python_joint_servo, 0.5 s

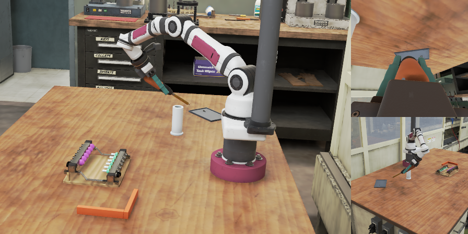R joints 42 61 55 -67 99 -82, 265 -435 128, -57 -29 -77, 37 -93 8, 32. Camera 150 1472 652, 3 -95 -31, -100 -5 5
arm.servo_j([0.737, 1.065, 0.952, -1.178, 1.730, -1.429])
arm.gripper.move(0.032)

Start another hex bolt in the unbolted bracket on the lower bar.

arm.servo_j([0.512, 0.954, 1.024, -1.116, 1.706, -1.080])
arm.gripper.move(0.000)
